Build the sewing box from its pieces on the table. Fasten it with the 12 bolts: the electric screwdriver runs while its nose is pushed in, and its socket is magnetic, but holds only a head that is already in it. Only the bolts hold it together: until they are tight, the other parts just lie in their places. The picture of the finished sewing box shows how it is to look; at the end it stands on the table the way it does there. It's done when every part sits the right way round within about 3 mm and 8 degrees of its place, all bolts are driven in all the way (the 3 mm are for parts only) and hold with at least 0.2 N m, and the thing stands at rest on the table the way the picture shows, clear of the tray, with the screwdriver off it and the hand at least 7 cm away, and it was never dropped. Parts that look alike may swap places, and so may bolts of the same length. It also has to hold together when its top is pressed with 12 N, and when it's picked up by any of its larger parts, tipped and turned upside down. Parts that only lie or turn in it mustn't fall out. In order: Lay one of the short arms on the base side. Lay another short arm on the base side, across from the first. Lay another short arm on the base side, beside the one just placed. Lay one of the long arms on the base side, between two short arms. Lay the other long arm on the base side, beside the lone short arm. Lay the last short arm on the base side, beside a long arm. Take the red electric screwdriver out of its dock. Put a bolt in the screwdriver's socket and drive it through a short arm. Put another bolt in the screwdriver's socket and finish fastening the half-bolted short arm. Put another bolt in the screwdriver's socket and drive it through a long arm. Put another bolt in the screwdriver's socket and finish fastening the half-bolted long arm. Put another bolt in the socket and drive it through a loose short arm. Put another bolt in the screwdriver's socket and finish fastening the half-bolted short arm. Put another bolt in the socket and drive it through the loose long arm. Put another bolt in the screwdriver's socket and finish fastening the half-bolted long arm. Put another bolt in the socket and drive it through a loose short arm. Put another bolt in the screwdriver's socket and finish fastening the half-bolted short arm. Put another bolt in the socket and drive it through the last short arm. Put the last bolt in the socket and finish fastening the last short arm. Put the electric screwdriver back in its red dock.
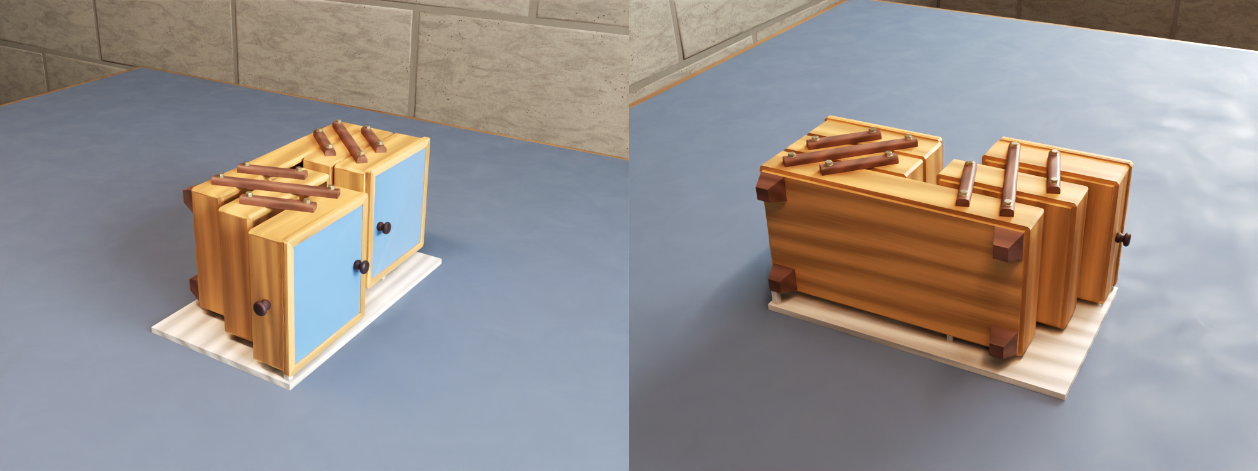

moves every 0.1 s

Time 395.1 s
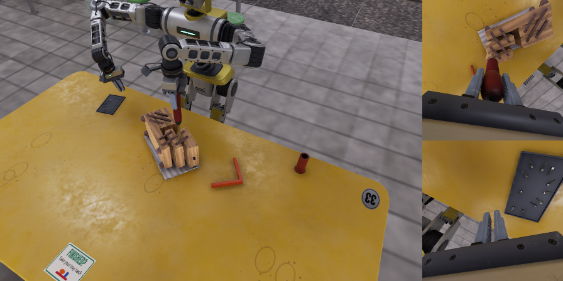C547 R384733559523597505403524492007e362654622 L469668451500600500514500599035e534632475

R484508516500524517500
R485509515500522516500
R488511512500518513500
R491512509500513509500 L500499500
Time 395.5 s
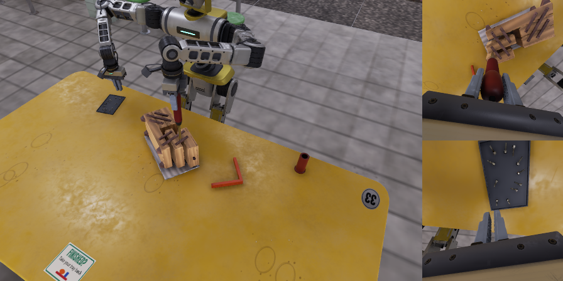C547 R378737565503600500402503521007e365656631 L469668451500600500514500599035e534632475

R494510505500508505500
R497507502
R499504500500501501500
hold
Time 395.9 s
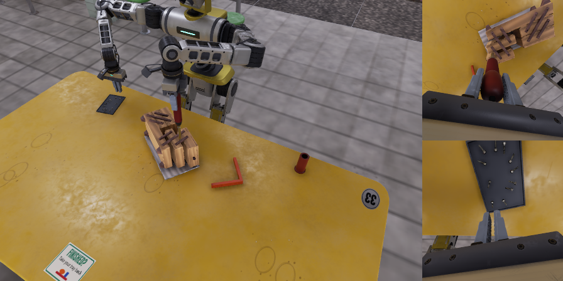C547 R377740565500600500403499526007e365656631 L469668451500600500514500599035e534632475

hold
hold
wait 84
R500504501 L499499500
R500508501 L498500500
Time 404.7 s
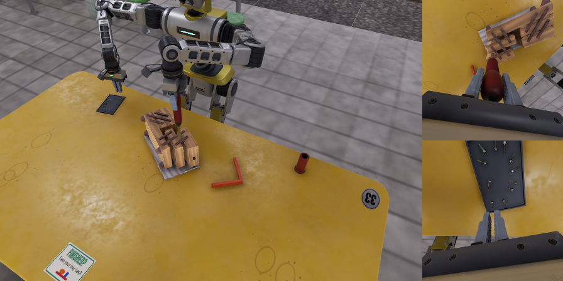C547 R377741566500600501403499526007e365656630 L469668451500600500514500599035e534632475

R500514501 L496502500
R500519501 L494503500
R500520502 L492503500
R500518501 L492503500
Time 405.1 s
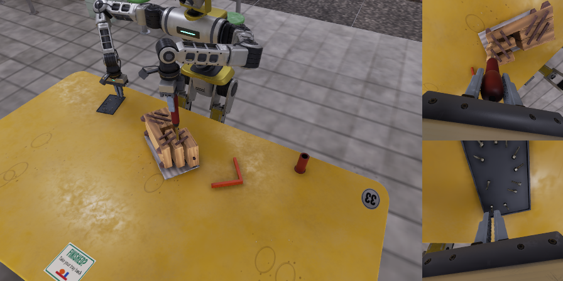C547 R377749566500600501403499526007e364657627 L466670451500600500514500599035e532632475

R500513501 L495503500
R501508501e500504499 L497503499
R501505500 L499502500
R500504500 L499501501
